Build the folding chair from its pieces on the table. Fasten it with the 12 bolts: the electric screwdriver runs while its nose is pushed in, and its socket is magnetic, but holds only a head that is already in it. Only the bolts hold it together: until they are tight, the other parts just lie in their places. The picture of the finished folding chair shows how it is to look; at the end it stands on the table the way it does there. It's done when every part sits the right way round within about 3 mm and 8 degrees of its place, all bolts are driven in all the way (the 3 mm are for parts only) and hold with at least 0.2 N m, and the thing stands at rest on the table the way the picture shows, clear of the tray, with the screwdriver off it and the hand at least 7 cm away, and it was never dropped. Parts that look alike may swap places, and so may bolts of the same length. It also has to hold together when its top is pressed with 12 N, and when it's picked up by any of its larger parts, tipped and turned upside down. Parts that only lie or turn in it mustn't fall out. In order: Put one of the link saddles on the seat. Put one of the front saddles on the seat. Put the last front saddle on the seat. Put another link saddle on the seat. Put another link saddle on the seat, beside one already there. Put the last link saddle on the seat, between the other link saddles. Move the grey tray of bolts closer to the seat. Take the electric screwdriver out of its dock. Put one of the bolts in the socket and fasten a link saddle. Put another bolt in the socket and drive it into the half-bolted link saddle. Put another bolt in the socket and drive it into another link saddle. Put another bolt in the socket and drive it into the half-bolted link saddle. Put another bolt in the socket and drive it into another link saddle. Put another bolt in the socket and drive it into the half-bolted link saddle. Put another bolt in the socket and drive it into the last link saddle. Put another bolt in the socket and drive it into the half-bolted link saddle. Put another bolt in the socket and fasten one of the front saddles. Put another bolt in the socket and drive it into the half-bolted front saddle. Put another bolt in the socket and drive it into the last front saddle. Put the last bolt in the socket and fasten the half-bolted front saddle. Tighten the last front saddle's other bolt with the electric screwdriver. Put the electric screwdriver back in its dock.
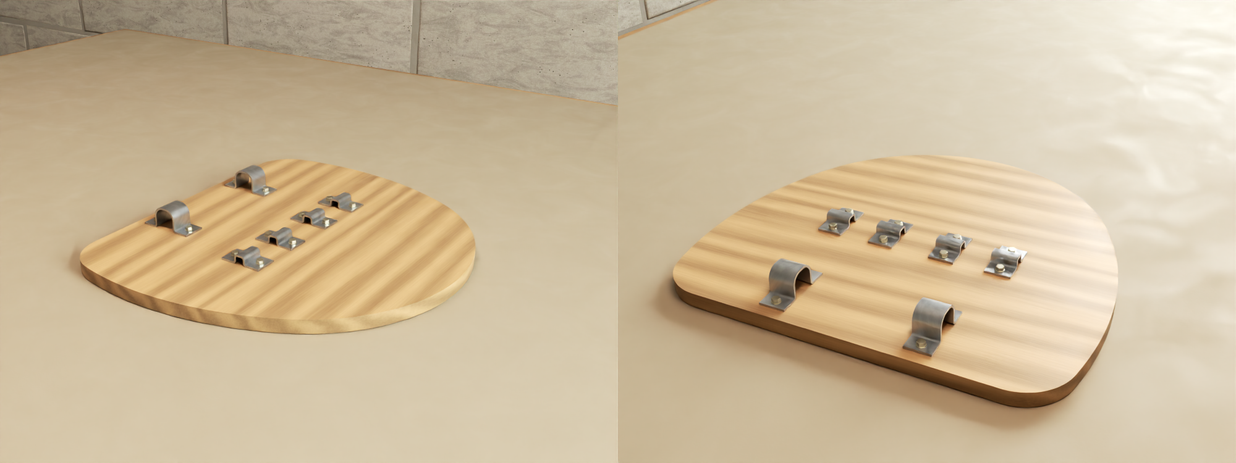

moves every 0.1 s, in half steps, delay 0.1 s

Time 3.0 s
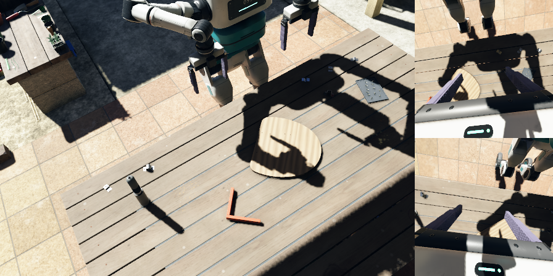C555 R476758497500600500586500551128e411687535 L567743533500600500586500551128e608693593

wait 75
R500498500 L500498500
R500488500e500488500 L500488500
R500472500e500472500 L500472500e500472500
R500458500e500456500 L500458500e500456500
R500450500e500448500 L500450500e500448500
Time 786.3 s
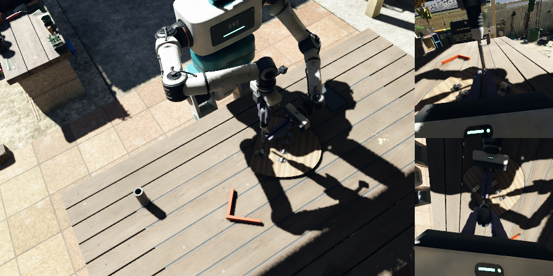C555 R527770457500600500550500414032e453703445 L533809459417525450448500586010e589776566

R509498517 L556462482
R518500533 L540470485
R530500554 L521484492
R534502565
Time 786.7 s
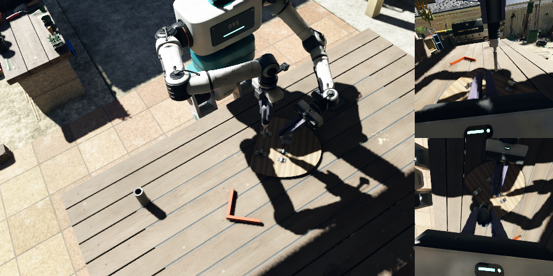C555 R530770462500600500550500414032e456703446 L543801456417525451449500586010e593771563

R531514560e543498515
R524528545
R514532524
R507530507 L500498500
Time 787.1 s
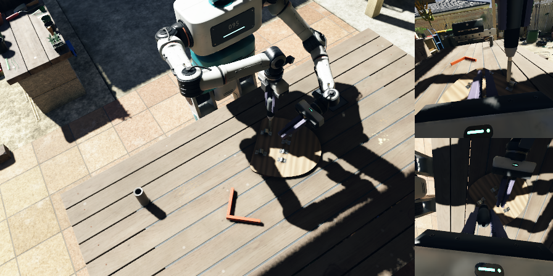C555 R536775473500600500551500414032e465703449 L543801456417525451449500586010e593771563

R502520500
R500510500
R500502500
hold
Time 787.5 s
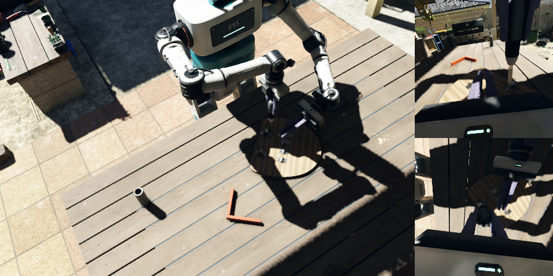C555 R537779474500600500550500414032e466705449 L544801456417525451449500586010e594771563

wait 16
R498500500
R496500499
R496502499
R498502500
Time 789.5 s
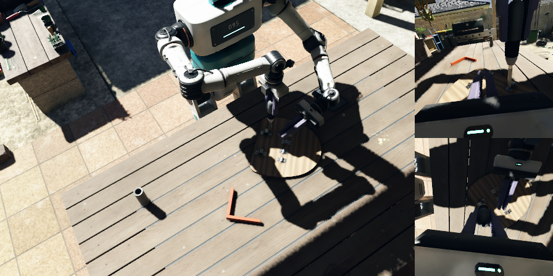C555 R536779473500600500550500414032e466706449 L543801456417525451449500586010e593771563

R500502500
R502502498
R504502497
R506502499
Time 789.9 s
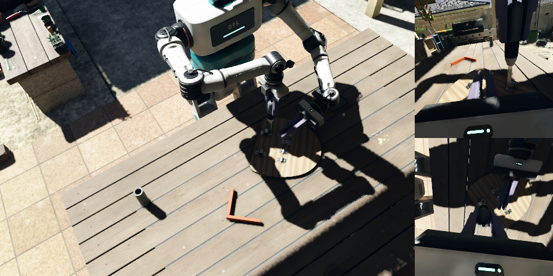C555 R536780473500600501550501414032e466706449 L543801456417525451449500586010e593771563

R504500501
R503500504
R499500506
hold
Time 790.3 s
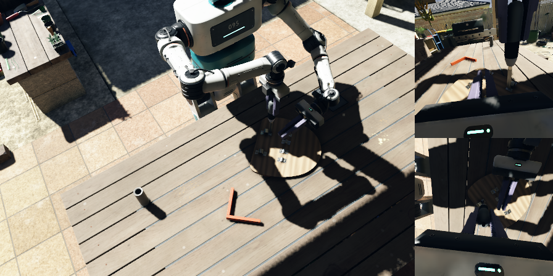C555 R537780474500600500550500414032e467706449 L543801456417525451449500586010e593771563

R496502503
R494500499
hold
R499500496
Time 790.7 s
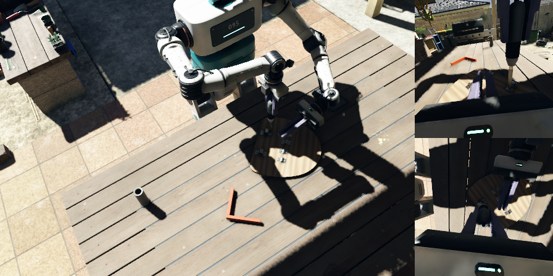C555 R536780474500600500550500414032e466706449 L543801456417525451449500586010e593771563

hold
R504498499
hold
R504498501
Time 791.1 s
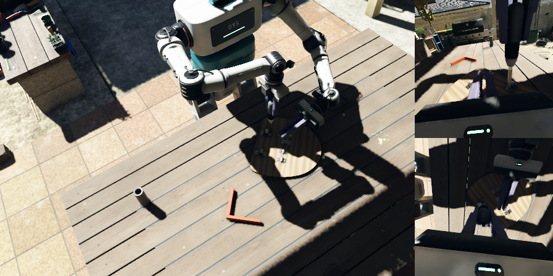C555 R537780474500600500550500414032e466706449 L543801456417525451449500586010e594771563

R502498502
R501498504
hold
R498498500
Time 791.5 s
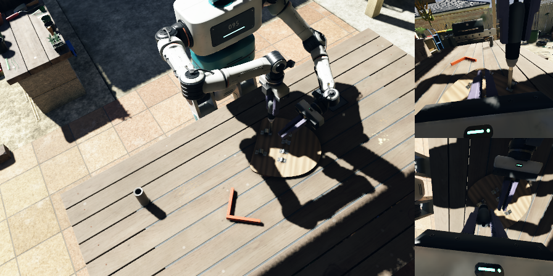C555 R537780474500600500550500414032e467706449 L543801456417525451449500586010e594771563

hold
R496498499
R497498496
hold
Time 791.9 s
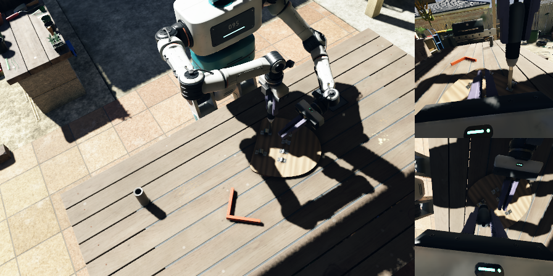C555 R536780474500600500550500414032e466706449 L544801456417525451449500586010e594771563

R500498498
hold
R502498500
R502498502
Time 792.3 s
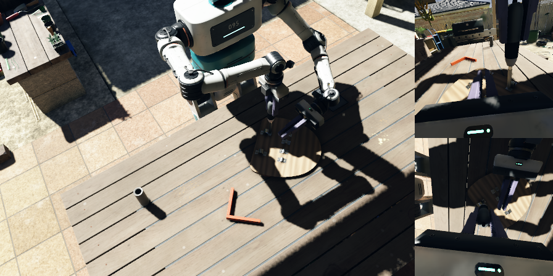C555 R536780473500600500550500414032e466706449 L544801456417525451449500586010e594771563

R501500504
R498500502
R498500498
R497498494
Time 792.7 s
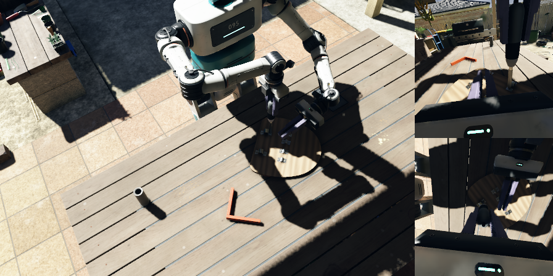C555 R537780474500600500550500414032e466706449 L543801456417525451449500586010e594771563

hold
R500500498
hold
hold
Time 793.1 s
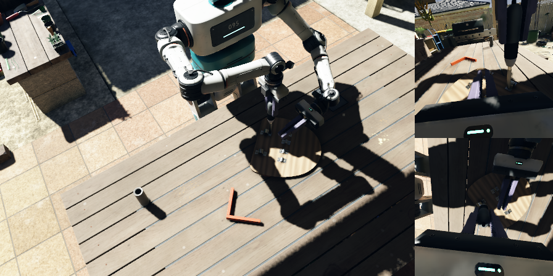C555 R536780473500600500550500414032e465706448 L543801456417525451449500586010e594771563

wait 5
R504500499
R506502499
hold
R500502500
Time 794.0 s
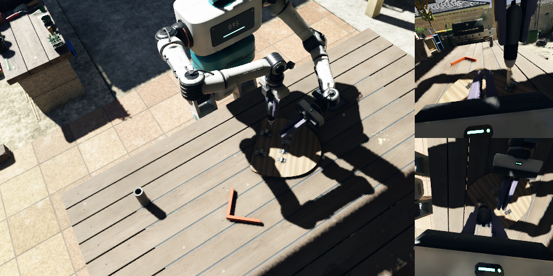C555 R537781473499600501550501414032e466707449 L543801456417525451449500586010e593771563

R500502502
R500500502
R498500502
R496500501
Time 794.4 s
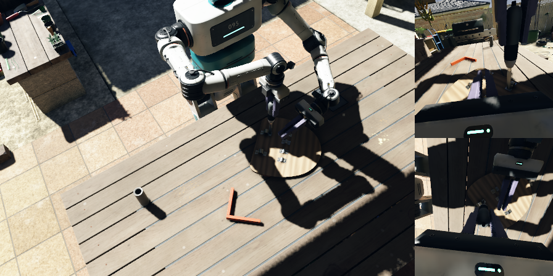C555 R537781473499600500550500414032e467707449 L543801456417525451449500586010e593771563

R496500499
hold
R502500498
hold
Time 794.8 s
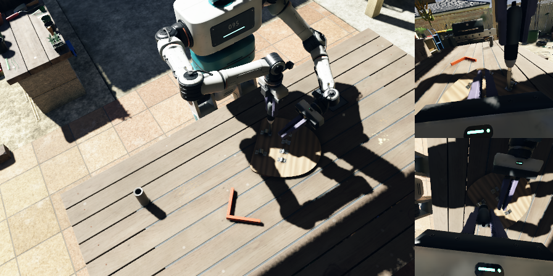C555 R536781473501600500550500414032e465707448 L543801456417525451449500586010e593771563

R502500500
R502500502
hold
R500500502
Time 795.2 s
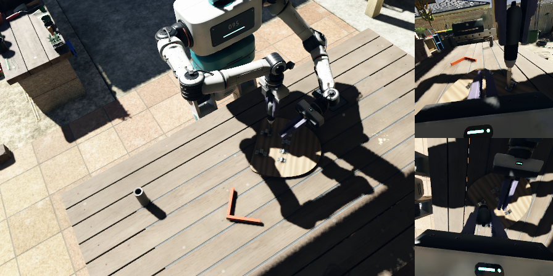C555 R537781473500600500550500414032e466707449 L543801456417525451449500586010e593771563

R498500502
hold
R498502498
R500502498
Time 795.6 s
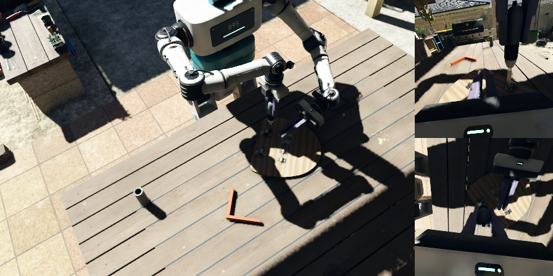C555 R536781473500600500550500414032e466707449 L543801456417525451449500586010e594771563

hold
hold
hold
hold
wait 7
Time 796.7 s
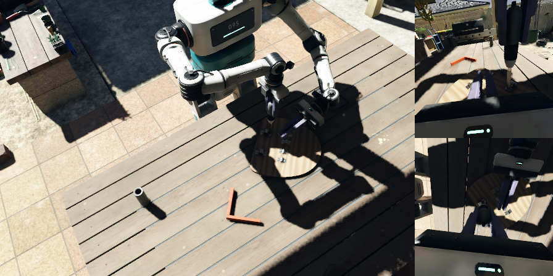C555 R536781473500600500550500414032e466707448 L543801456417525451449500586010e593771563

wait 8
L495504505503504495497
R500506500 L485514517509514484500
R500508500 L472528523512522476490
R500510500 L457546520512522474500
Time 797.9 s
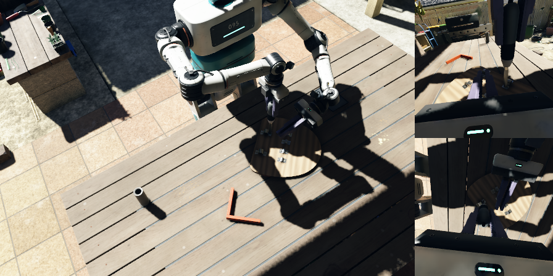C555 R536781473500600500550500414032e466707448 L541803458416533458455500589010e595770562

R500510498 L451554511509518480500
L459550497506510489500
L472540491
L484526493
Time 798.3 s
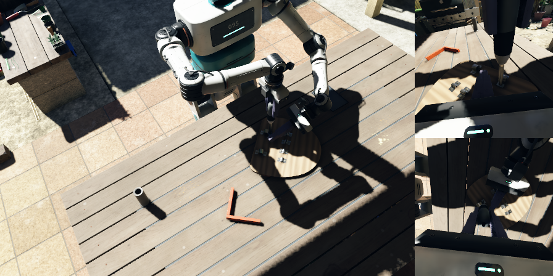C555 R536782473500600501550500414032e466707448 L532813460417545469465500594000e593768555

R500508500 L495518497
L500514500
L500512500
L502506500
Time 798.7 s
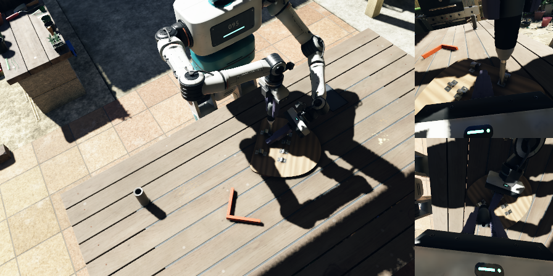C555 R536782473500600500550500414032e466707448 L530817459416545469465500594000e590770553

hold
R500508500
hold
R500508500
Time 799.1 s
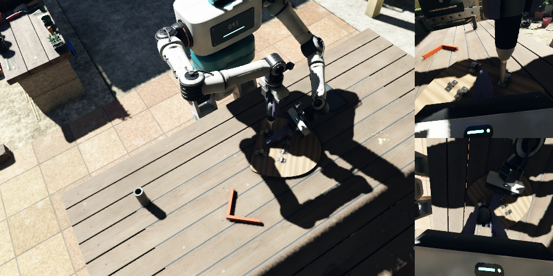C555 R536782473500600500550500414032e466707449 L530817459416545469465500594000e590770553

R500508500
hold
R500510500
hold
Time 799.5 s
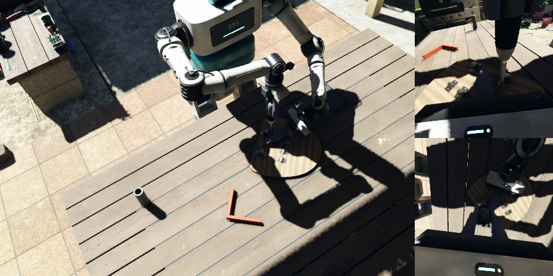C555 R536782473500600500550500414032e466707449 L530817459416545469465500594000e590770553

hold
hold
R500510500
R500510498
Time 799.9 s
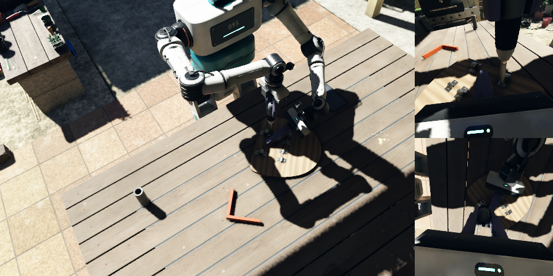C555 R536782473500600500550500414032e466707449 L530817459416545469465500594000e590770553

hold
R500508500
hold
hold
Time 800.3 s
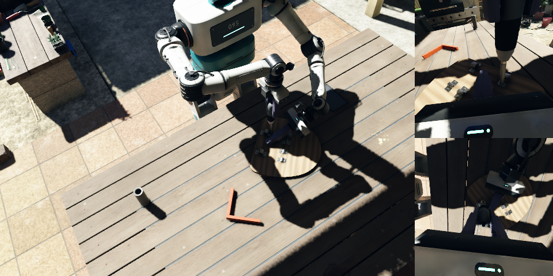C555 R536783473500600500550500414032e466708448 L530817459416545469465500594000e590770553

hold
hold
hold
hold
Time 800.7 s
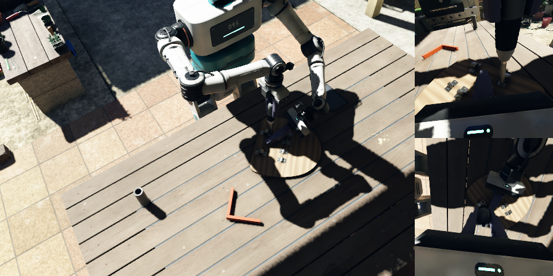C555 R536783473500600500551500414032e466708449 L530817459416545469465500594000e590770553

hold
hold
hold
hold
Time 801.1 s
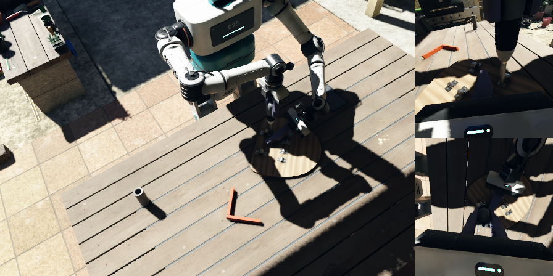C555 R536783473500600500550500414032e466708449 L530817459416545469465500594000e590770553

hold
hold
hold
hold
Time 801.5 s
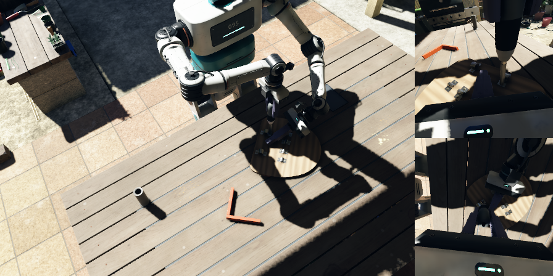C555 R536783473500600500550500414032e466708449 L530817459416545469465500594000e590770553

R500506500
R500500500
R500498500
R500500500
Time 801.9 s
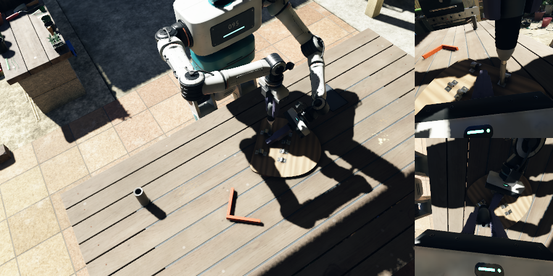C555 R536782473500600500550500414032e466707449 L530817459416545469465500594000e590770553

hold
hold
hold
hold
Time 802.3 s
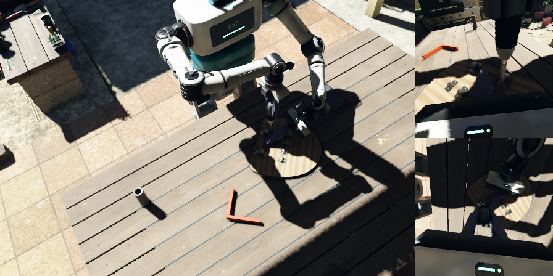C555 R536782473500600500550500414032e466707449 L530817459416545469465500594000e590770553

R500490500
R502468500
R483458505
R450476515
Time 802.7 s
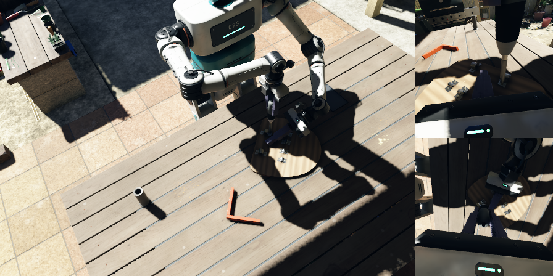C555 R536778473500600500550500414032e466706449 L531817459416545469465500594000e590770553

R444504514
R469524507
R492530503
R500520502
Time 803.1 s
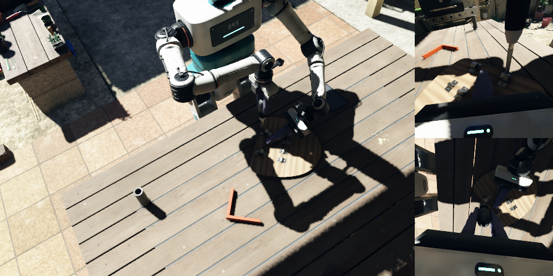C555 R527780476500600500550500414032e459705446 L530817459416545469465500594000e590770553

R502510500e502498500
R502510500
R502512500
R502512500
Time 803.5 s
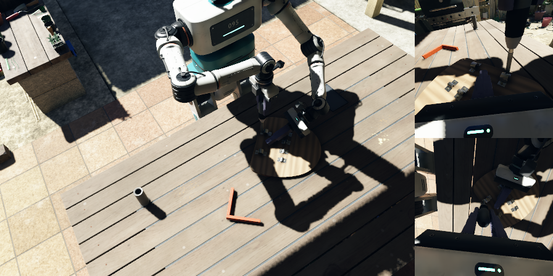C555 R528782476500600500550500414032e459706446 L531817459416545469465500594000e590769553

R500512498
hold
hold
hold
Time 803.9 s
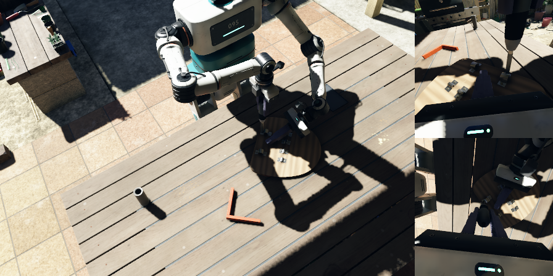C555 R528782476500600500550500414032e460706446 L531817459416545469465500594000e590769553

hold
hold
hold
hold
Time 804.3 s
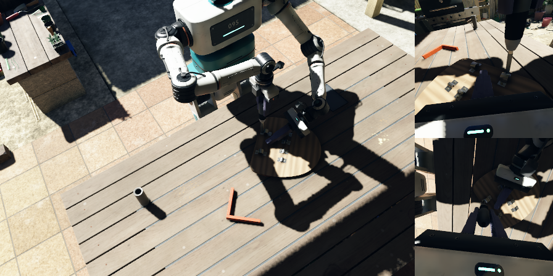C555 R528782476500600500551500414032e460706446 L531817459416545469465500594000e590769553

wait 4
R500504500
R500500500
R500498500
hold
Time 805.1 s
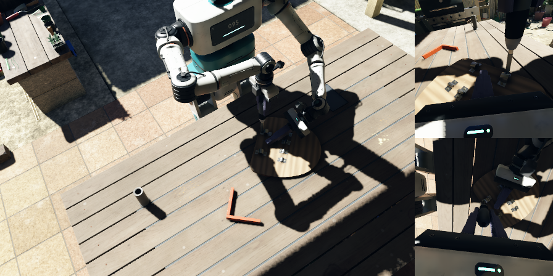C555 R528782476500600500550500414032e460706446 L531817459416545469465500594000e590769553

hold
hold
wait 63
R500490500
R500468502
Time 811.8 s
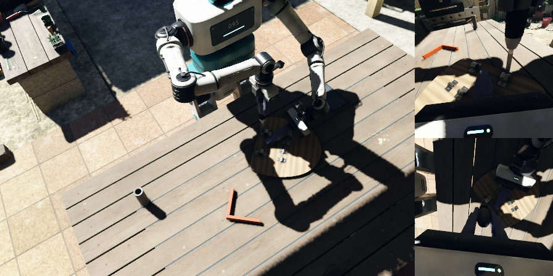C555 R528782476500600500550500414032e459706446 L531817459416545469465500594000e590769553

R500438502
R500414500
R497402494
R492400491 L500506502
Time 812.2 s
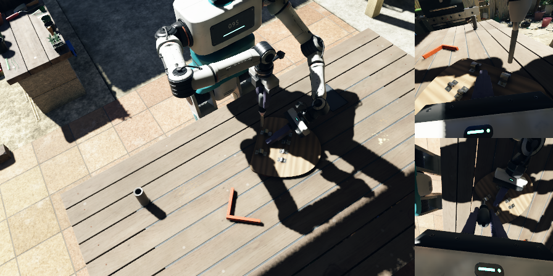C555 R527767476500600500551500414032e458701447 L531817459416545469465500594000e590769553

R474418480 L503496504
R442454461 L509478505
R418482449e408500488 L517452505501500494514
R412494448 L525434506505500485510
